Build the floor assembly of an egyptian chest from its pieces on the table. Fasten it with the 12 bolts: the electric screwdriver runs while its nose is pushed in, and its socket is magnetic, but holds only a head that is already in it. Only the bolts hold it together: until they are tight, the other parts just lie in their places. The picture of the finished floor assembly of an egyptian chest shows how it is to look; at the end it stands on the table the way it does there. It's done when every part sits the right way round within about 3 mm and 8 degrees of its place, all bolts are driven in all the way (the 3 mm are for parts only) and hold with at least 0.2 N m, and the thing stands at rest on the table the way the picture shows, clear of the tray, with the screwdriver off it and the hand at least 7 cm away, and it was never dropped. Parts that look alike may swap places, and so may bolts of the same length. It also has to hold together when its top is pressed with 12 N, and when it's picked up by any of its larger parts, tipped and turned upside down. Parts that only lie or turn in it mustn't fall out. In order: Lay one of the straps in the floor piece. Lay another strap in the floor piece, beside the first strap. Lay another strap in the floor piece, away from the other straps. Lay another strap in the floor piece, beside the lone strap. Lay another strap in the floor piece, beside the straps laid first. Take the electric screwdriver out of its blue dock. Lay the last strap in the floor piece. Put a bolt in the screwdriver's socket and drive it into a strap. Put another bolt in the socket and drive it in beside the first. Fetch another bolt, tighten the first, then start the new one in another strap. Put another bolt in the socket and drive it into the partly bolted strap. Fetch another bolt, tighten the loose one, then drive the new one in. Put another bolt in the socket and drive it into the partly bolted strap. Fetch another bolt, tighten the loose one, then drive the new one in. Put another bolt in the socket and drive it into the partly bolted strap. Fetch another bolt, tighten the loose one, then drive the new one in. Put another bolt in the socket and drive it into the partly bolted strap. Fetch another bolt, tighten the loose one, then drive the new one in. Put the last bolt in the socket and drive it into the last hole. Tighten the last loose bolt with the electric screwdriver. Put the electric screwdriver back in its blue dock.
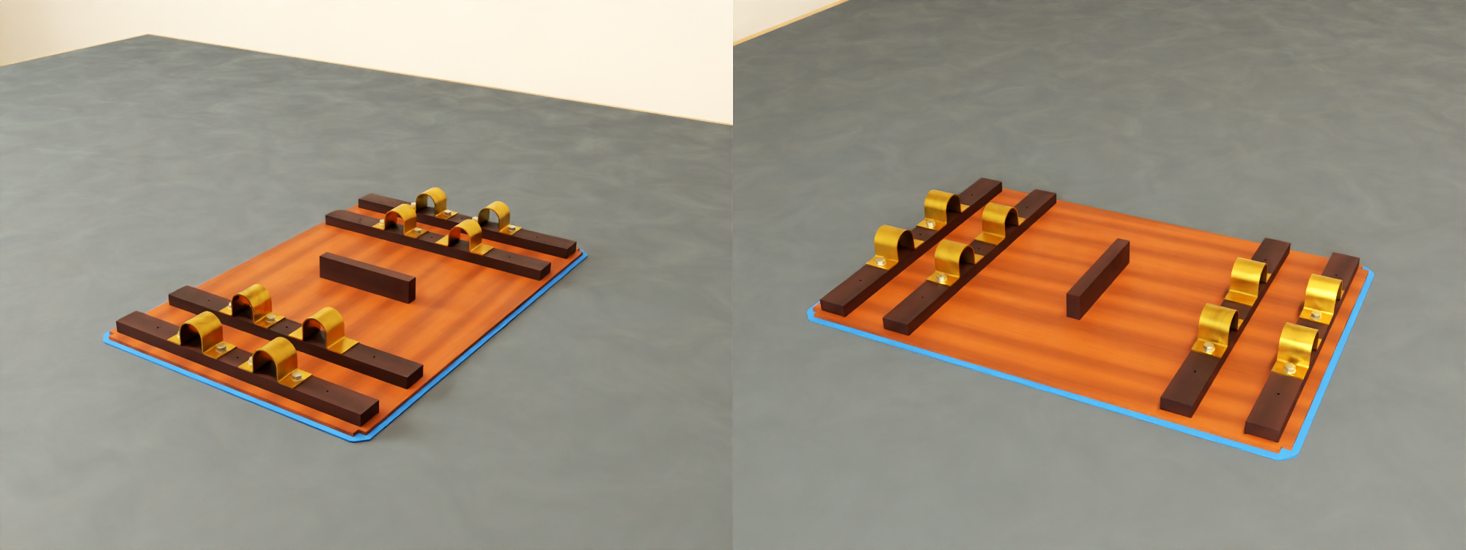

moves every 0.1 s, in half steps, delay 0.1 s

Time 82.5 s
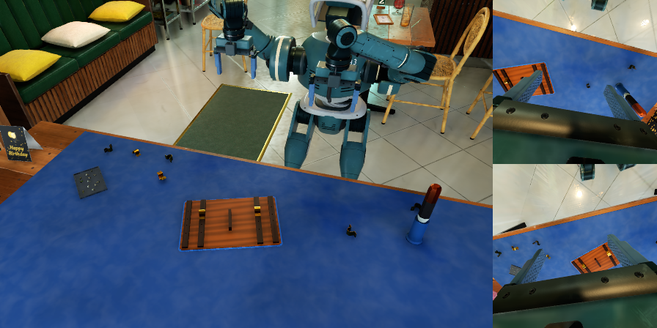C540 R483637530500600499595500468110e471602603 L555643482499600500595501467110e619621501

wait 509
L500500500500500500460
L504504499498494500460
L513512497496484501460e526490501
L528526492491464502460e553484501
L545540489489444504460
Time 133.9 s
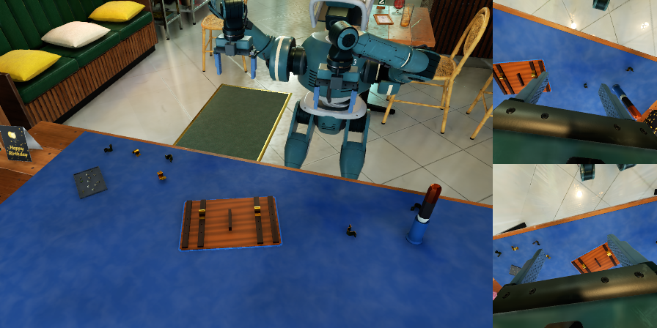C540 R483637530500600499595500468110e471602603 L557645481499600497597500477085e622620501

L556552485486428507460
L565560481482418511463e593512497
L570562480481414514500
L571562480482412519500
L570562480483412523500
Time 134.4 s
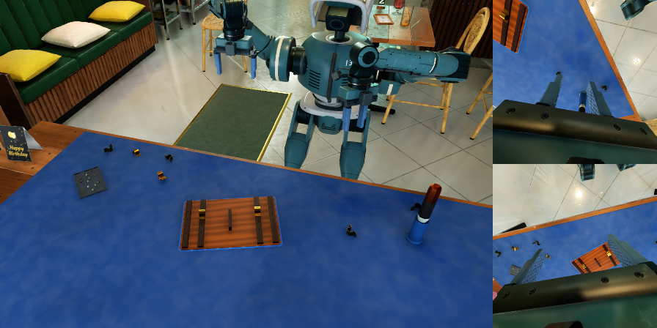C540 R483637530500600499595500468110e471602603 L574660476497598480588512547040e645622500

L571562480483412525500
L571562482484414529500e580526518
L569562483483416533500
L569560483485416536500
L569560482486418538500
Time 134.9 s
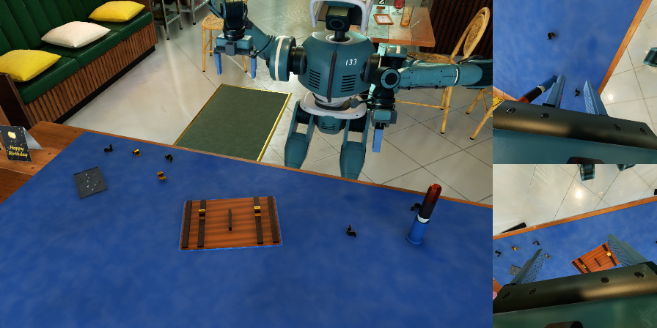C540 R483637530500600499595500468110e470602603 L595679471495591459511541591034e672632506

L569560482485420542500
L569562482484420546500
L569562482486422548500
L570562480486424550500
L569560482485428554500
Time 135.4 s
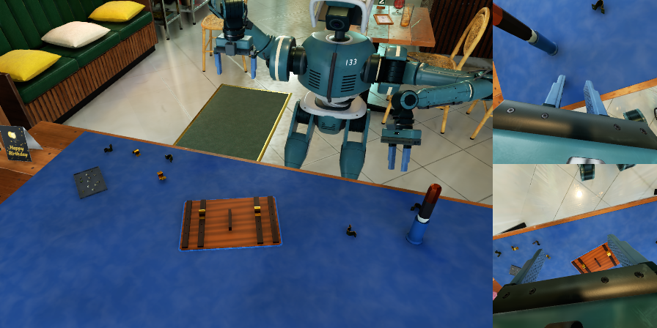C540 R483637530500600499595500468110e470602603 L613695466494583445437540567034e687645514

L569558483486430556500
L562556486488438551500
L551554488489452543500
L534550493494468531500
L519542496496482518500
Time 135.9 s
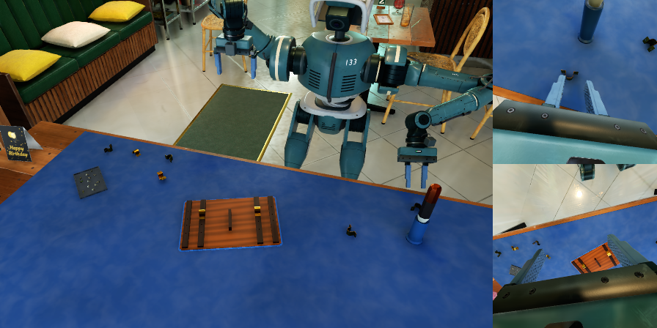C540 R483637530500600499595500468110e470602603 L629711462493573432402506517034e700657529

L509530498498492508500
L502518498
L500508498
hold
hold
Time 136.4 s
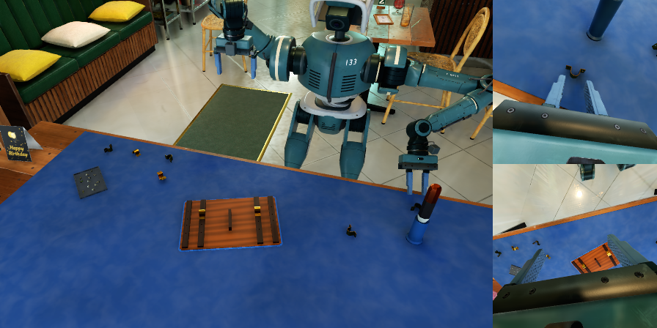C540 R483637530500600499595500468110e471602603 L630716462492572431401500511034e701658530

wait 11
L500502498
L499506496
L500510490
L499516484
L498520479e489494482
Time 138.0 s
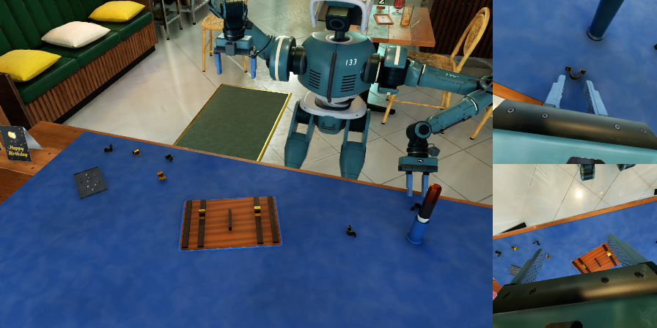C540 R483637530500600499595500468110e471602603 L630719460492572431401501511034e700659529

L497520477
L498518479
L501516486
L502508492
hold
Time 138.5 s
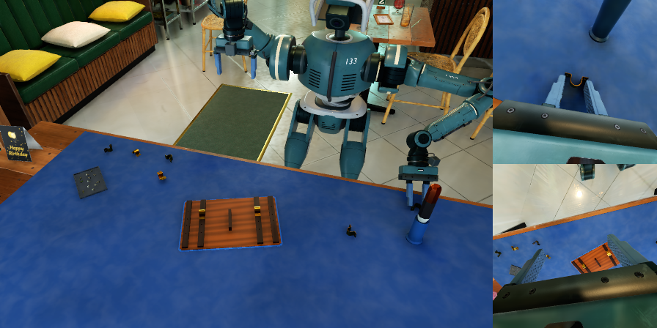C540 R483637530500600499595500468110e470601603 L630723455493572431401501511034e698658525

hold
L500500500500500500481
hold
hold
hold
hold
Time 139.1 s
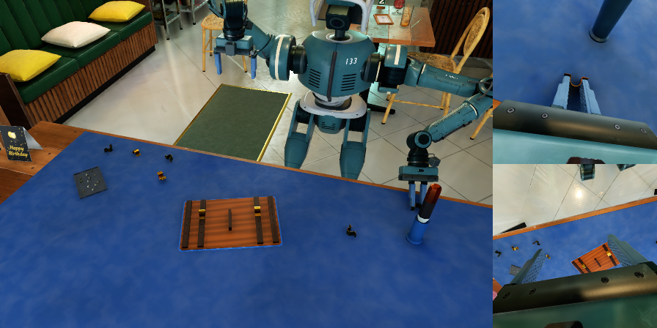C540 R483637530500600499595500468110e470601603 L630723455492572431401501511019e698658525

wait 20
L500498500
L500494500
L498486500
L496474499
L492466500502498502500
L478466500504496511500
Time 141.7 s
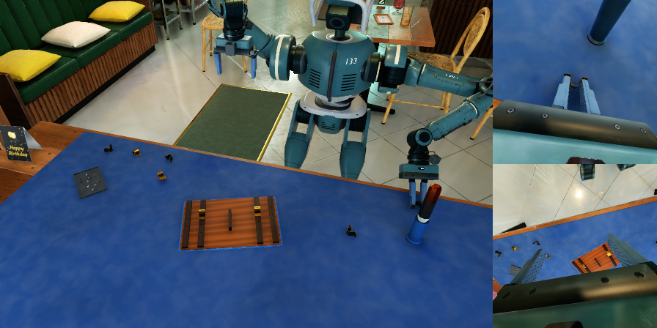C540 R483637530500600499595500468110e470601603 L630720455492572431401500511019e698658525

L460468498506492520500
L435480499512486529500
L414490499519480539500
L402498498522478543500e450494443
L398500500524476544500
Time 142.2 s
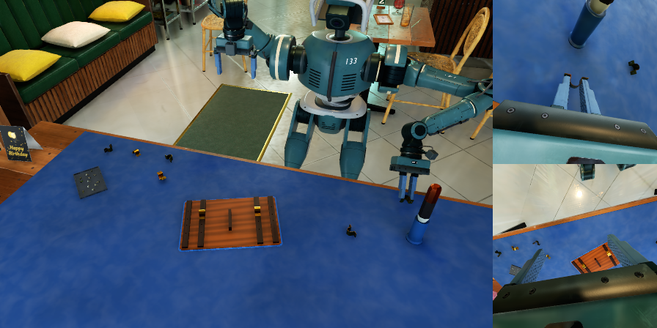C540 R483637530500600499595500468110e470601603 L613713455481576438404473497019e690656515

L396500499526476542500
L394498499528476542500
L396498497530474541500e438506455
Re502504498 L396496497531474539500
L396496499533474537500e434512462
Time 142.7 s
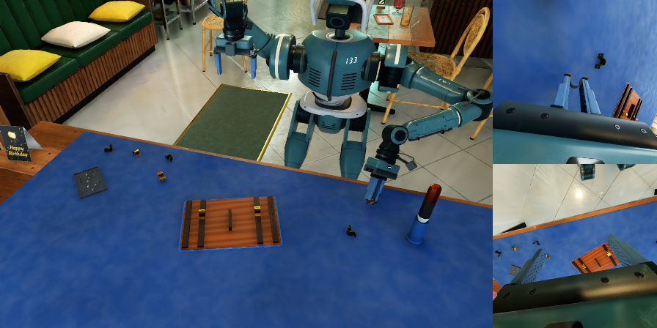C540 R483637530500600499595500468110e470600603 L587713454465580451423446467019e677657504

L398496500536474536500
L398494500536474534500
L398498501536474532500
L398496500539474530500e427516479
L398496500541476529500
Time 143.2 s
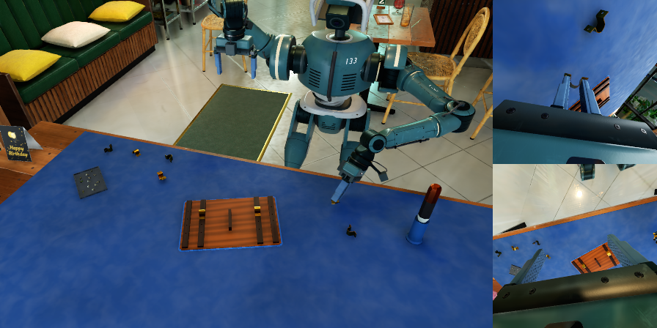C540 R483637530500600499595500468110e470601603 L555712454448579469458445428019e653663494

L398496500541476527500
L400498500542474525500
L400496500544474523500
L402496502545476521500
L410500502541480519500
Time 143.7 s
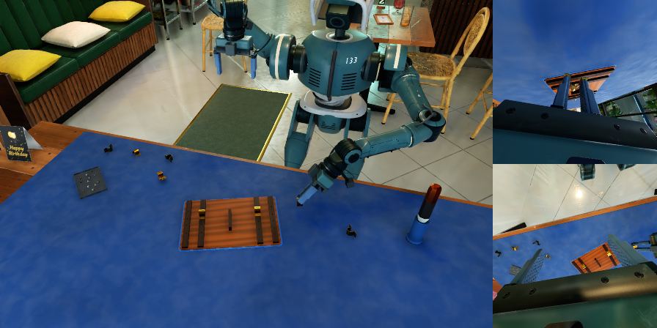C540 R483637530500600499595500468110e470601603 L529711454435575486487471405019e634668492

L423504498536482514500
L445514497525488509500
L465522499515492505500
L484526499507496504500
L496526499
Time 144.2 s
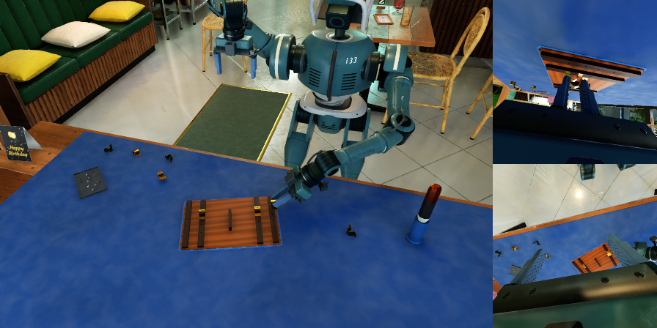C540 R483637530500600499595500468110e470601603 L511713454428570498503499400019e614673495

L500520498
L500510500
L500504500
L500502500
hold
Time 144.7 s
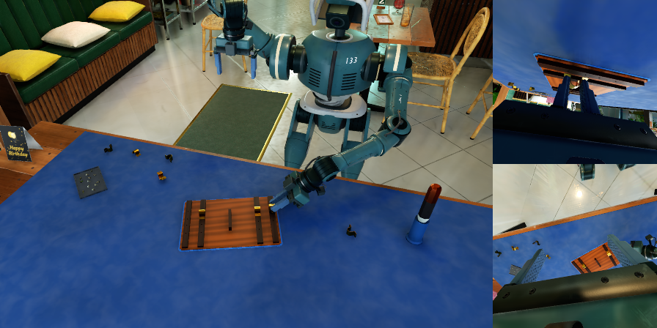C540 R483637530500600499595500468110e470601603 L510717453428569498503500400019e613675496

hold
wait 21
L500504500
L500510498
L500510500
L500506500
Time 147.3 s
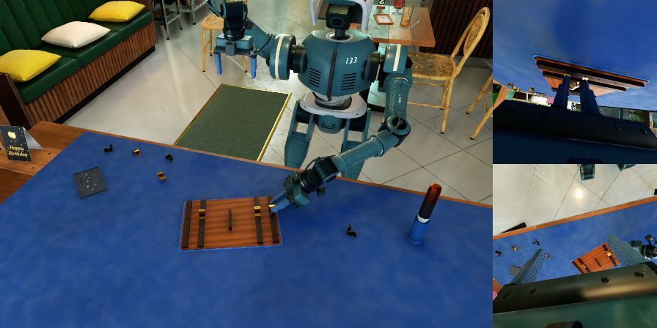C540 R483637530500600499595500468110e470601603 L510719453428569498503500400019e613676496

L500504500
hold
hold
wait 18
L500500500500500500514
L500500500500500500511
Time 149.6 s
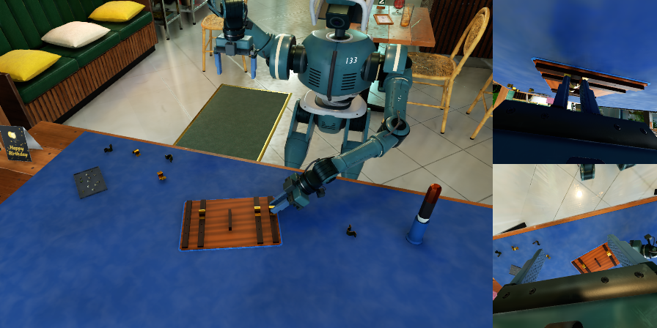C540 R483637530500600499595500468110e470601603 L510719453428569498503500400019e612676497

hold
hold
hold
L500494500
L500486500
L500474500
